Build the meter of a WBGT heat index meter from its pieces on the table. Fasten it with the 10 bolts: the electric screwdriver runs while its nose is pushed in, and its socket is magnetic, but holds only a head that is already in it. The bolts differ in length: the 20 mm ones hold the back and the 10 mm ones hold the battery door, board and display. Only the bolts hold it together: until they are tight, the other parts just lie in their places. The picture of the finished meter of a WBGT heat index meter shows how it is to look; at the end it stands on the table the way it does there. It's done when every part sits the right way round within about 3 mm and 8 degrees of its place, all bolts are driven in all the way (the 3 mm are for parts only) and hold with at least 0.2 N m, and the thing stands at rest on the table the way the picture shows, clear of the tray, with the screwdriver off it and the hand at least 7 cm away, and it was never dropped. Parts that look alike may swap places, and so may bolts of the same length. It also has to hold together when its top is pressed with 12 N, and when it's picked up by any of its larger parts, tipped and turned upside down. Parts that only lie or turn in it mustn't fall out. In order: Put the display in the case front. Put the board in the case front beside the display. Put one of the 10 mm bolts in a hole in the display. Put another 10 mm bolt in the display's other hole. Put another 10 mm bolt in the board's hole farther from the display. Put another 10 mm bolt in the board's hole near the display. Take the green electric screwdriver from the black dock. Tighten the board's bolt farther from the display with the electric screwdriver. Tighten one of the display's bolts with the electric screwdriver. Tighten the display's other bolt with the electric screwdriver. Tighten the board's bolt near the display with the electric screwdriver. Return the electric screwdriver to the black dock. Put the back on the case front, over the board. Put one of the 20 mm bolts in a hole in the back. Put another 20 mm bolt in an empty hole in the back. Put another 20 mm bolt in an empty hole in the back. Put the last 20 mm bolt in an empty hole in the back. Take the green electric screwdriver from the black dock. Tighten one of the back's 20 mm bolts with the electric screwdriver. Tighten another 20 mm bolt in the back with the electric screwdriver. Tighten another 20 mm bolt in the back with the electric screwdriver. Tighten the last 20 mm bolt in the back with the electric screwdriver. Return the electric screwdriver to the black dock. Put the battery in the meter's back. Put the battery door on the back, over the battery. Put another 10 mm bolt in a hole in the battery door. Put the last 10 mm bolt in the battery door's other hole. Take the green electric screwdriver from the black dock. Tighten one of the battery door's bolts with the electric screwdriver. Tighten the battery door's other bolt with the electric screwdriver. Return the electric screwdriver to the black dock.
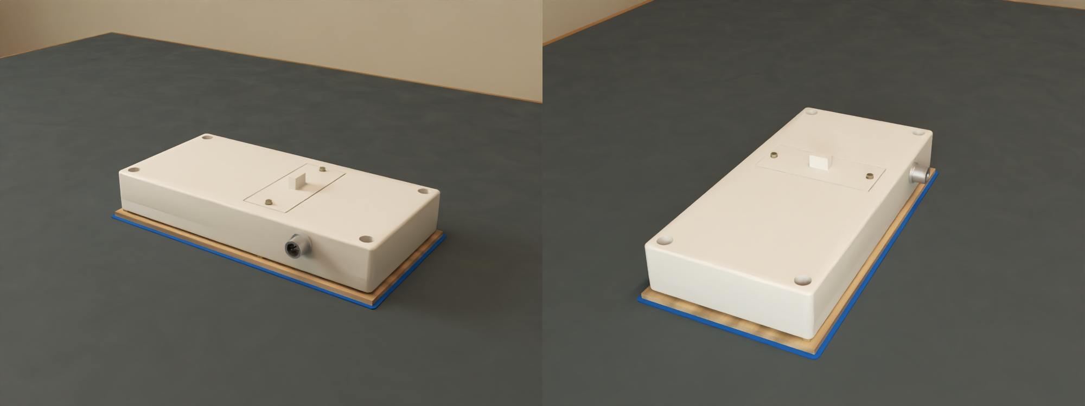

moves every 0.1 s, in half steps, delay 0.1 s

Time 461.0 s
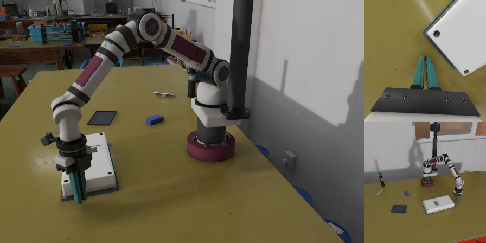C524 R431635411503600499548499588005

R500500500500500500508
hold
hold
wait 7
R500500500500500500490
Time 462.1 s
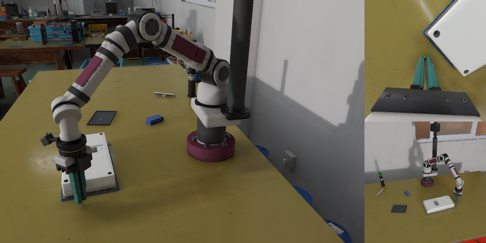C524 R431635411503600499548499588006

R500496500
R500488500
R499478501
R495466506
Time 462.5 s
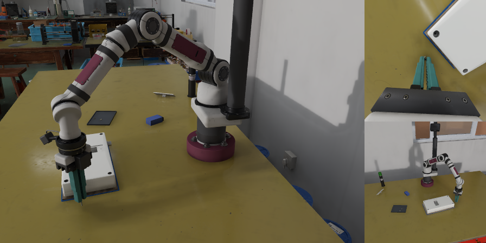C524 R431634411503600499548499588005

R485448516
R473434527
R458444540
R450466546
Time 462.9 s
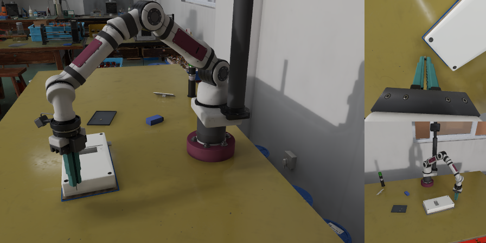C524 R427622415502600499548500588005

R458488537
R474502522
R488506510
hold
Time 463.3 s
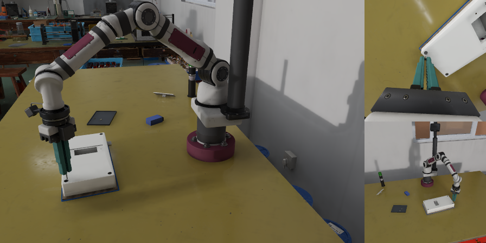C524 R419620421503600499548499588005

hold
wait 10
R500502500
R499504501
R496506502
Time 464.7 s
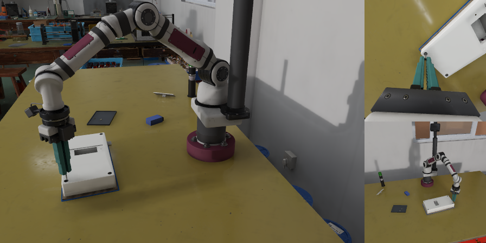C524 R419621421503600499548499588005

R494506503
R496506502
R497508503
R499508501
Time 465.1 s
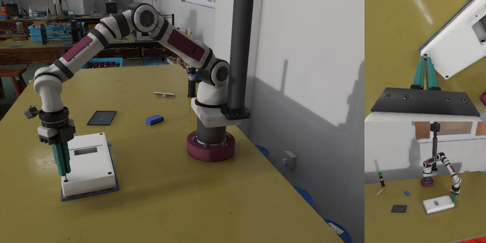C524 R418622422503600499548499588005

R499510501
R500510500
R500510500
R501510501
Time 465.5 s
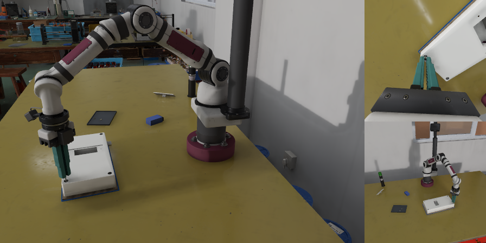C524 R418624422503600499548499588005

R501512501
R500512500
R500510500
R500508500
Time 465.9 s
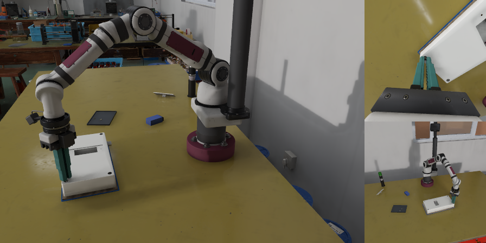C524 R418626422503600499548499588005

R500508500
R500506500
hold
hold
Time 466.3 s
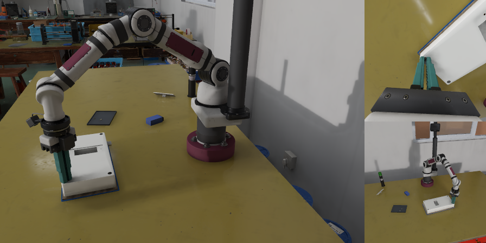C524 R418628422503600499548499588005

R500500500
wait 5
R500500500500500500514
R500500500500500500507
hold
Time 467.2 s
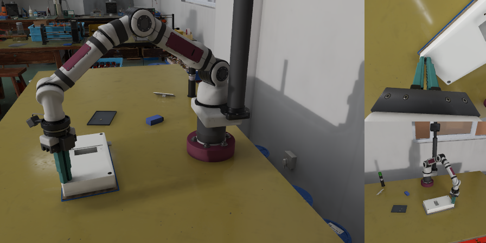C524 R418628422503600499548499588008

hold
hold
hold
R500498500
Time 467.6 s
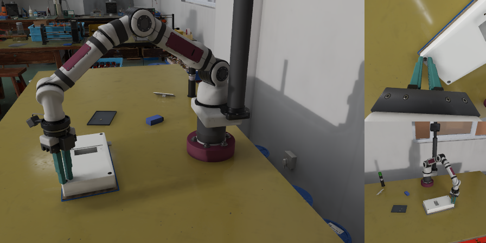C524 R418628422503600499548499588012

R500490500
R500480500
R501460499
R501444499
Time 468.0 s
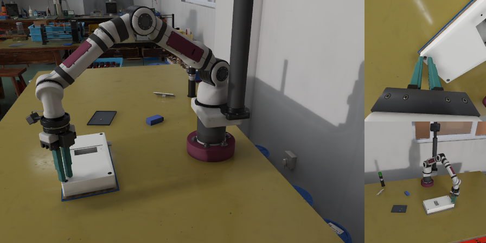C524 R418625422503600499548499588012

R500450500
R500468500
R500486500
hold
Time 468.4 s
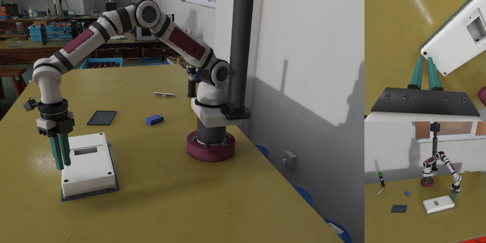C524 R418616422502600499548499588012

hold
hold
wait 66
R501498501500500500503
R503496508500502500500
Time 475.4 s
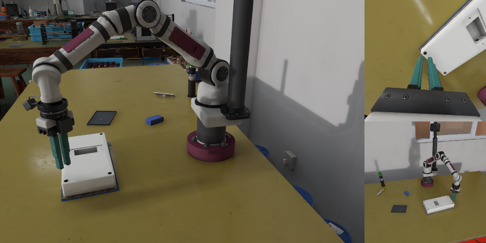C524 R418616422503600499548499588012

R511492521500508500515
R523484546500518500500
R534476569500528500516
R542472584500538500500
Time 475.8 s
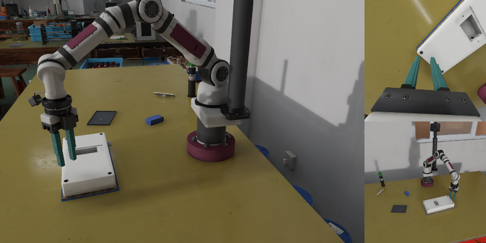C524 R421614427502600499553500585027

R545472593501546499518
R547472597503554497500
R547472600503560497509
R547474600503564497500
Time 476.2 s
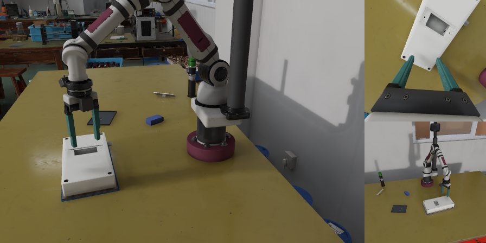C524 R429608446501600497577501564059

R547476600503566497500
R547478600503570497500
R549478601503572497500
R551476601503576497500
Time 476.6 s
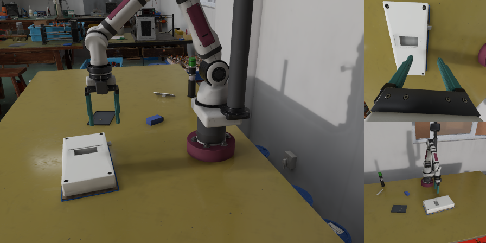C524 R438603467500600496597501523066

R551476601503578497500
R553478599503578497500
R554482601503580497500
R550486600504580496500
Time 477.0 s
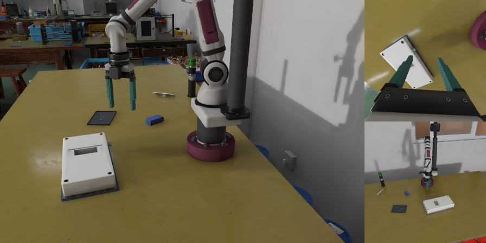C524 R449599489498600496595500469066

R547486600504580496500
R548486598503580497500
R550486597503580497500
R553486599503580497500
